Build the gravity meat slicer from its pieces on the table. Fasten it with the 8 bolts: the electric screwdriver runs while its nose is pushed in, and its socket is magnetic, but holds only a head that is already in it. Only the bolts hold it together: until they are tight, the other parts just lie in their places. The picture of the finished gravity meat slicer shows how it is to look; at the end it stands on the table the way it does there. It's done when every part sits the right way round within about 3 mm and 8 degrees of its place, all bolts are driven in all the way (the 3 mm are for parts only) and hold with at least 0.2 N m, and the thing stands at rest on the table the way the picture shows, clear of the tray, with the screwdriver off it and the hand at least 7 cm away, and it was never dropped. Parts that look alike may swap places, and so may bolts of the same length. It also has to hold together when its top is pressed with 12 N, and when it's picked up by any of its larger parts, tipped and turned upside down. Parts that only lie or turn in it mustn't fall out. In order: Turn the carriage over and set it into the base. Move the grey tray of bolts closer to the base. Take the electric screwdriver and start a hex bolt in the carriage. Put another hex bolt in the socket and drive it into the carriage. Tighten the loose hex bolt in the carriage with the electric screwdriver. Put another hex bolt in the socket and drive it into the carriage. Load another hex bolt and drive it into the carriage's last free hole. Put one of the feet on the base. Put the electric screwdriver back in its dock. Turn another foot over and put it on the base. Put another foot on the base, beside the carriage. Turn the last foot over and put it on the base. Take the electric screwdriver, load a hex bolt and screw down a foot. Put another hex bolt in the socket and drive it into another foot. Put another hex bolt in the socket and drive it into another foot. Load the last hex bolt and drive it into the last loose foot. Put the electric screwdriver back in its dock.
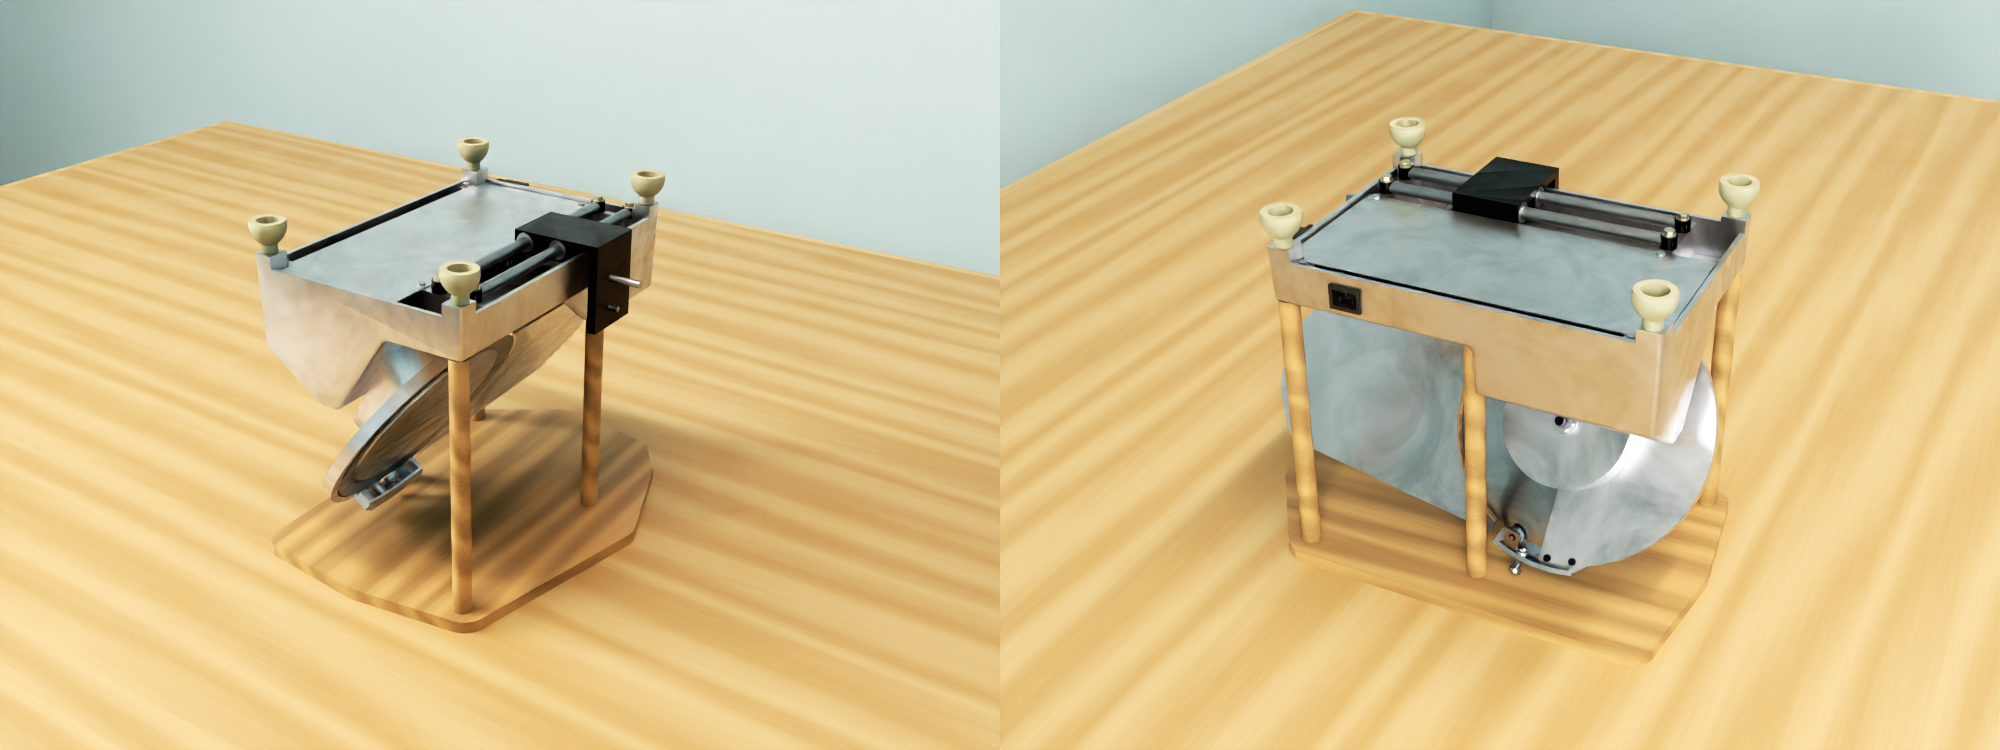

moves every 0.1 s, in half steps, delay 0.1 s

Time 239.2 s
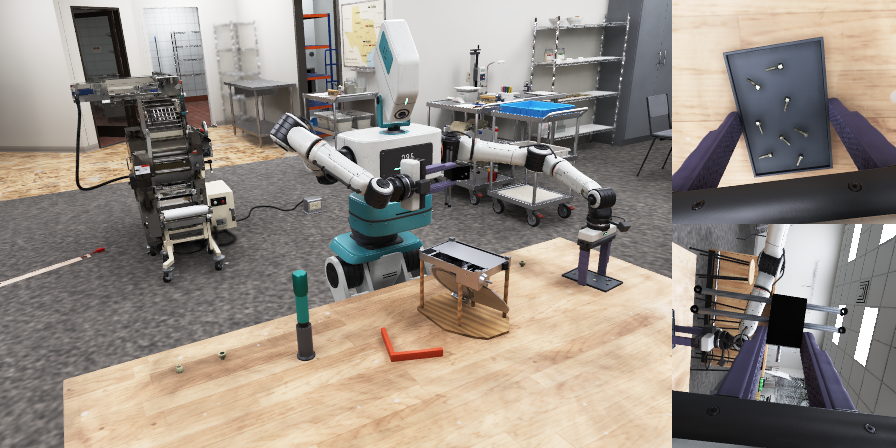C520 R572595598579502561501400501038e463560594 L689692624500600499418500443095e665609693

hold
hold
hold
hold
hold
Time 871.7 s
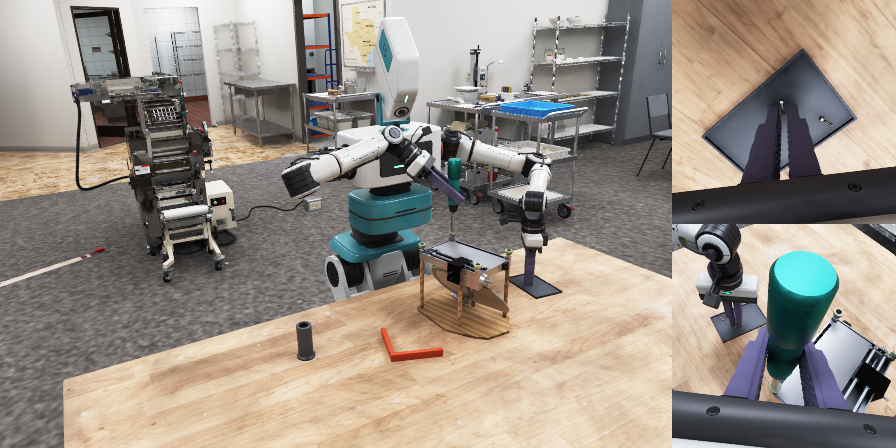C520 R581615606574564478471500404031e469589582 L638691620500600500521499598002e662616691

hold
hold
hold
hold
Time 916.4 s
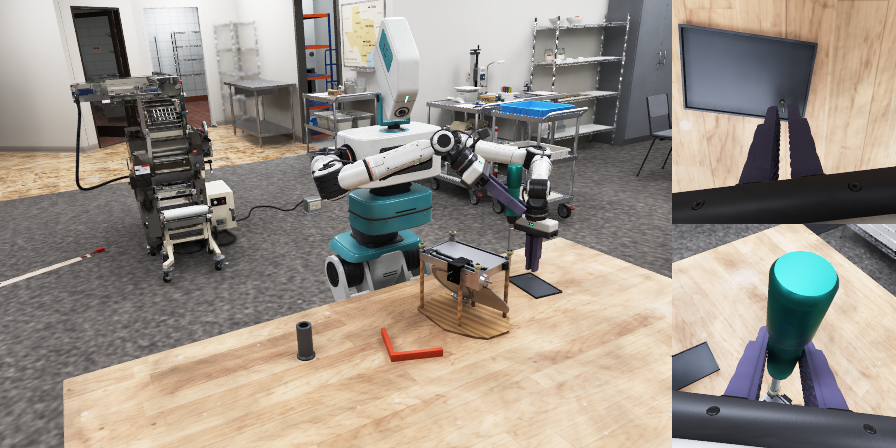C520 R611611568574564478471500404031e489591580 L644685631500600500441500581010e666612702

hold
hold
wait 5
R500500500
R499498498
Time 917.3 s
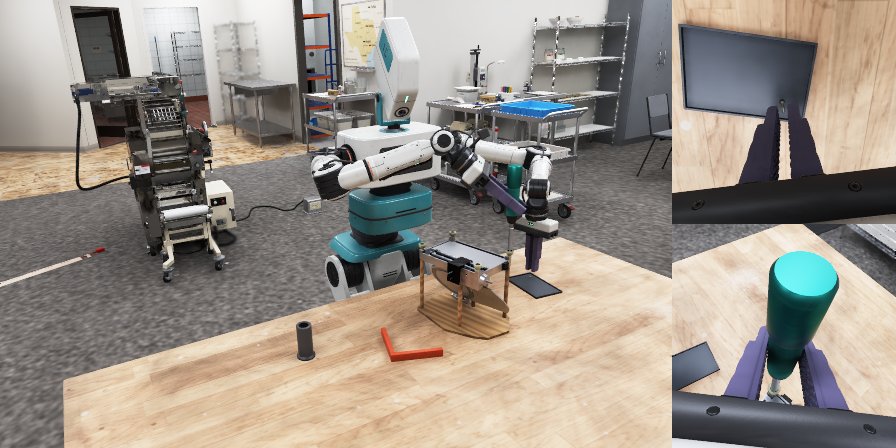C520 R611611568574564478471500404031e489591580 L644685631500600500441500581010e666612702

hold
R502496499
hold
R501498502
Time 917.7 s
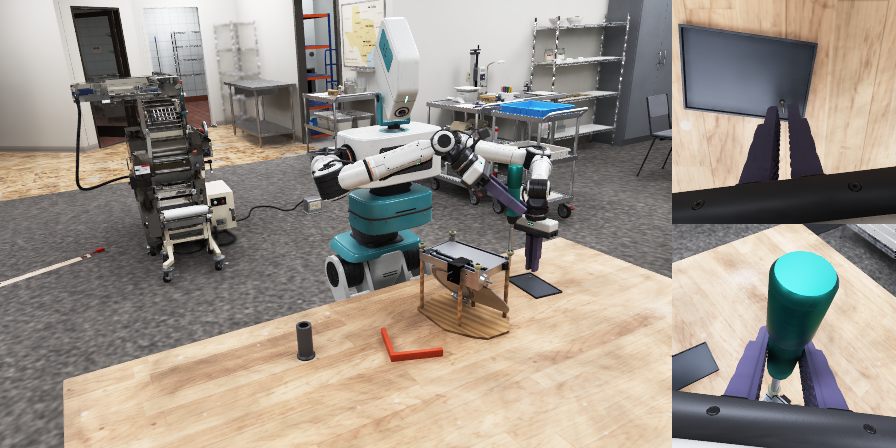C520 R611611567574564478471500404031e490591580 L644685631500600500441500581010e666612702

R499502503
R499504503
R498504501
R497502502
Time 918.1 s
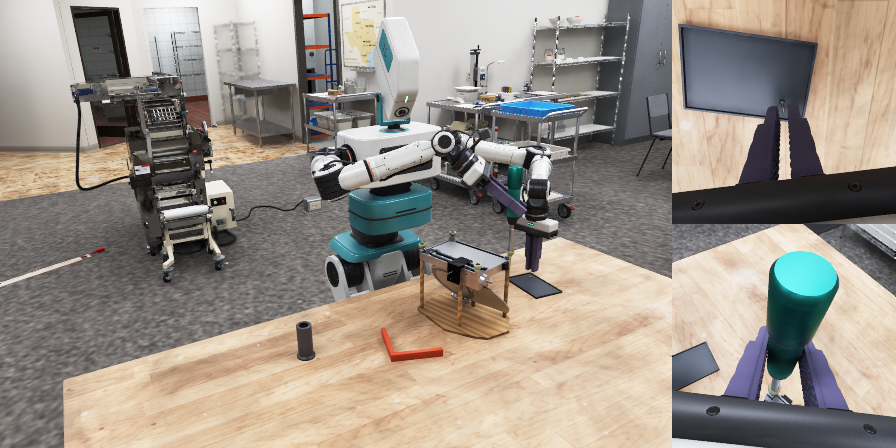C520 R612612568574564478471500404031e490592580 L644685631500600500441500581010e666612702

R496502505
R496502505
R498504504
R499504503
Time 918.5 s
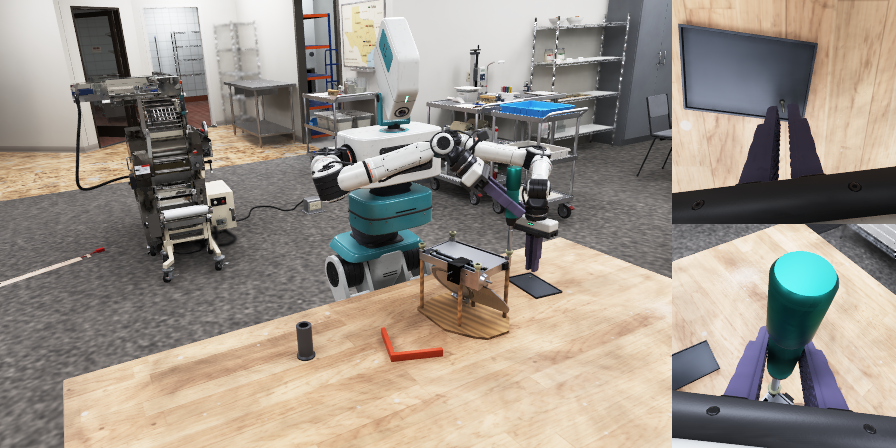C520 R611613568574564478471500404031e489592580 L644685631500600500441500581010e666612702

R499506503
R500508500
R500498500
hold
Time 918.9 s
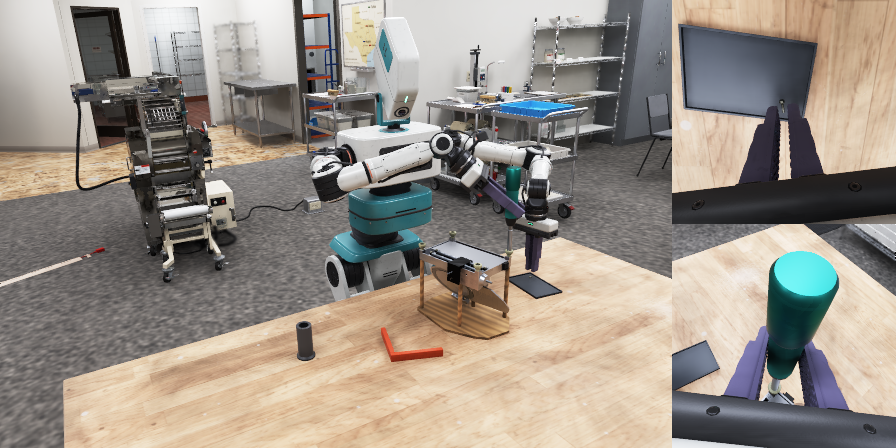C520 R611613569574563477471499404031e489592580 L644685631500600500441500581010e666612702

hold
hold
hold
hold
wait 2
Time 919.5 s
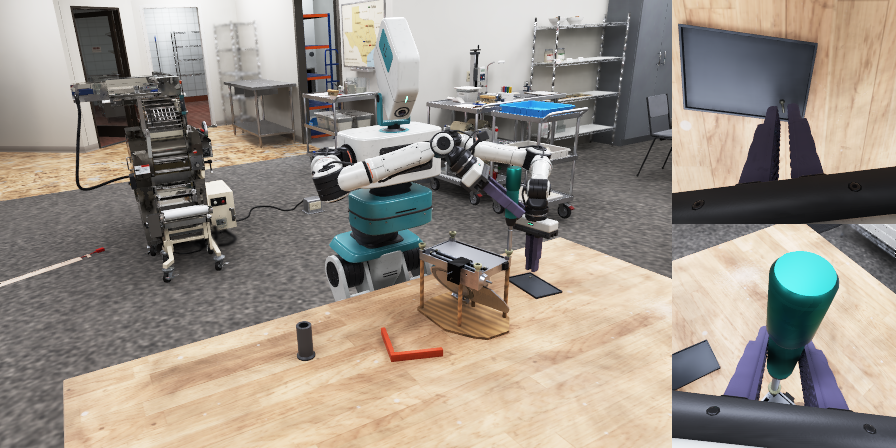C520 R611613569574564478471500404031e489592580 L644685631500600500441499581010e666612702

hold
hold
hold
hold
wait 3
